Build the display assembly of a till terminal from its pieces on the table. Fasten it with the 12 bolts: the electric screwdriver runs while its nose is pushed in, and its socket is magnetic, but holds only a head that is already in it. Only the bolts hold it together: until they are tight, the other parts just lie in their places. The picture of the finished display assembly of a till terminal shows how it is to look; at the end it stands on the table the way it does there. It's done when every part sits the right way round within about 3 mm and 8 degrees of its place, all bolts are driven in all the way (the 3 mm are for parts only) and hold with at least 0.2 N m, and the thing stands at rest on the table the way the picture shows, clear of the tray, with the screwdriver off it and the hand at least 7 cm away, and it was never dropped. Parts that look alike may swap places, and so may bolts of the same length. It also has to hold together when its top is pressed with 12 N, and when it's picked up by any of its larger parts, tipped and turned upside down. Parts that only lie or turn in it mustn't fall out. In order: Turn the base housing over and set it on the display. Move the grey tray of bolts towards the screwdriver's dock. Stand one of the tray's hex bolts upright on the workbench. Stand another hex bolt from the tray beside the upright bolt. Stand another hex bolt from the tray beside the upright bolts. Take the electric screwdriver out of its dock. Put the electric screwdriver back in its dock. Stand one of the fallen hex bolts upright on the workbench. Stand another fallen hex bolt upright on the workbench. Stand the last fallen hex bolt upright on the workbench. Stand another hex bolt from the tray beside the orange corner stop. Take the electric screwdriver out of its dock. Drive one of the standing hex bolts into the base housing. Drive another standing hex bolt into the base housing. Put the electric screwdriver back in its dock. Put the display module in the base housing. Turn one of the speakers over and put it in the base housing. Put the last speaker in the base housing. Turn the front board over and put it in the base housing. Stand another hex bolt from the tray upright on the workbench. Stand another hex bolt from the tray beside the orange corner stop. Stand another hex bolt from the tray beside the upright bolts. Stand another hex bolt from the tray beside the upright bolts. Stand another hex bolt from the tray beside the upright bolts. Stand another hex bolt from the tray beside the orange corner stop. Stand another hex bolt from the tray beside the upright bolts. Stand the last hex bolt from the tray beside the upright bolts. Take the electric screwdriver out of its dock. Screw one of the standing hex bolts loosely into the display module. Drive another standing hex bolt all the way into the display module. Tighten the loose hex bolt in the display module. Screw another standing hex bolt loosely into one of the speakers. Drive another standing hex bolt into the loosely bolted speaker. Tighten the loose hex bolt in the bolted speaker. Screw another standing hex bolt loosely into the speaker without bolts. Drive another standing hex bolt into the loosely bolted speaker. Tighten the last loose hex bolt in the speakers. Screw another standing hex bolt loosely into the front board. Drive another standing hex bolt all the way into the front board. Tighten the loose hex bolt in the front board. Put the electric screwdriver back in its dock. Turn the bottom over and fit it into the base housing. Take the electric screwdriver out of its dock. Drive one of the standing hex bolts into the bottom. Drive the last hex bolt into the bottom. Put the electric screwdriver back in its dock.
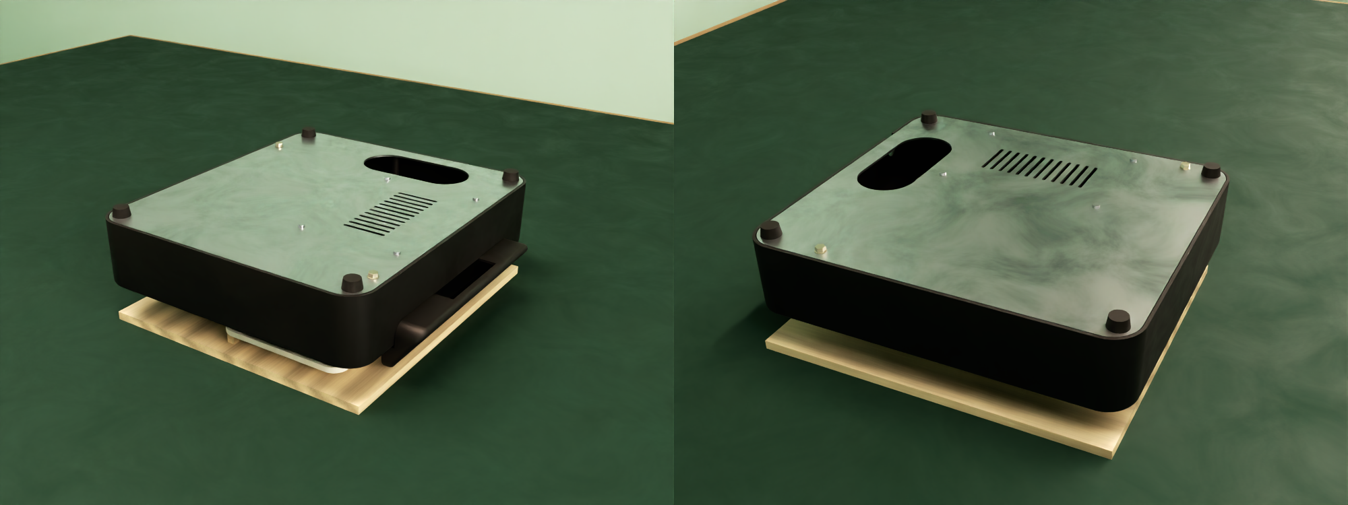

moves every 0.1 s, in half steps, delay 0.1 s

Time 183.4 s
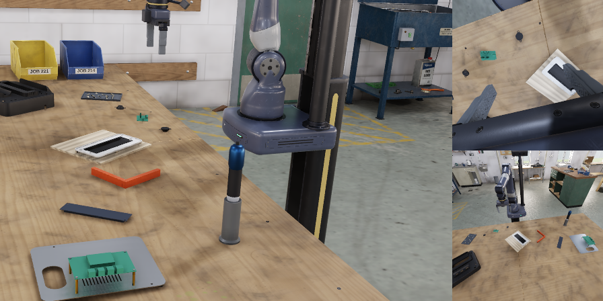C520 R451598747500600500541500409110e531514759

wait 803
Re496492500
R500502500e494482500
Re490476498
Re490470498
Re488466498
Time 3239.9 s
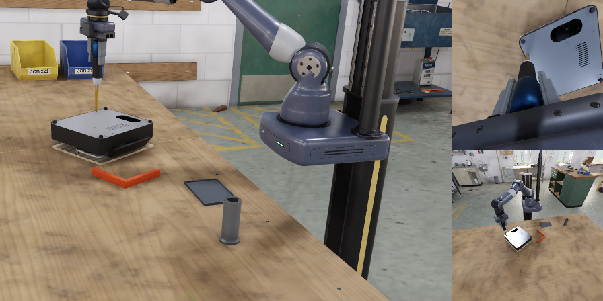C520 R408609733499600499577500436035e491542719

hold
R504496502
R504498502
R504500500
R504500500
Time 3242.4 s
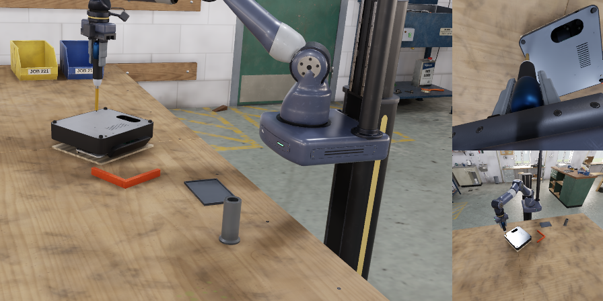C520 R408610733498600499577501436035e492541719

hold
hold
hold
hold
R502506500
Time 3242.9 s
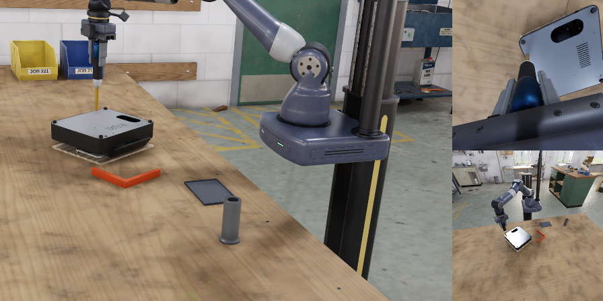C520 R408610733498600499577501436035e492541719

hold
hold
hold
hold
hold
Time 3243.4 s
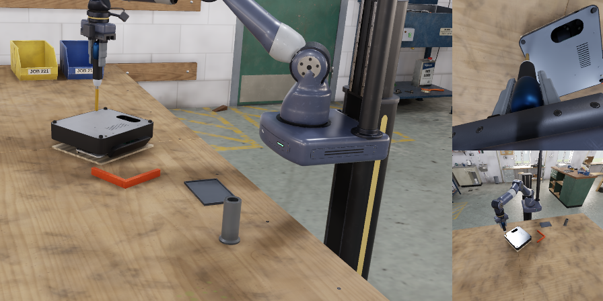C520 R408610733498600499577500436035e492541719

hold
hold
hold
hold
hold
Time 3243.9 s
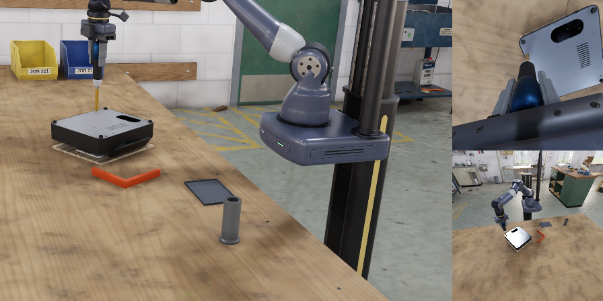C520 R408610733498600499577500436035e492541719

hold
hold
hold
hold
hold
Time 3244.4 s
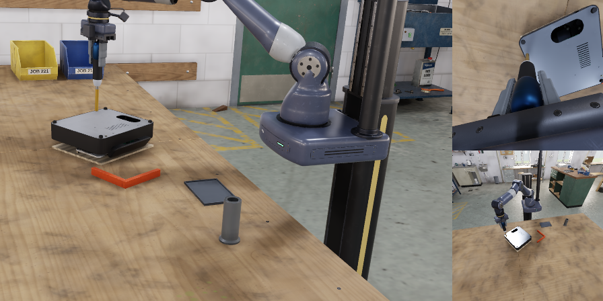C520 R408610733498600499577500436035e492541719

R502506502
hold
R502506500
R502506500
hold
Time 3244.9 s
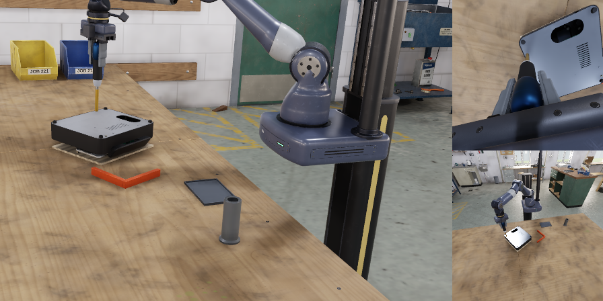C520 R408610733499600499577500436035e491542719

R502506502
hold
hold
hold
hold
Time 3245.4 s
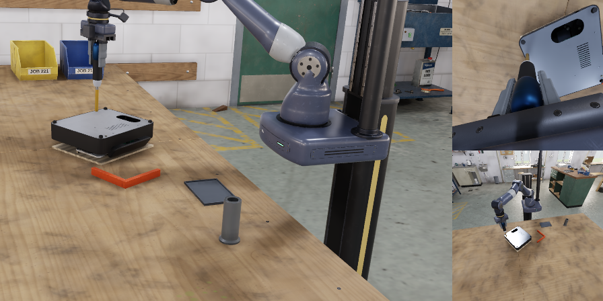C520 R408611733499600499577500436035e491542719

hold
R502506500
hold
hold
hold
